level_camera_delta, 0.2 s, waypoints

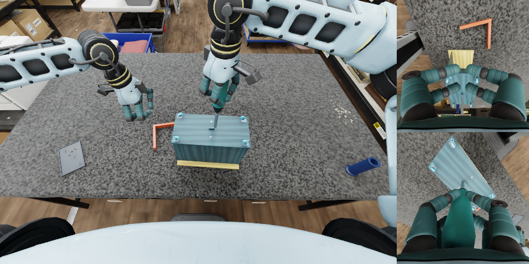R 55 321 315, 1 100 2, -71 3 -70, 7, tips 22 -11 128, 19 12 129, -19 4 126, -19 -8 127. L -171 415 331, 21 98 -1, 7 0 100, 8, tips 19 12 109, 19 -12 109, -19 -12 110, -19 12 110. Base. Head 0 58. Camera 1435, 0 85 53, 100 0 0

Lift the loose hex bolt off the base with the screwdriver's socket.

R500501499500500500493t496519490i500468478m500476483r500527482 L500500500t500500500i500501500m500500500r500500500 B500500500
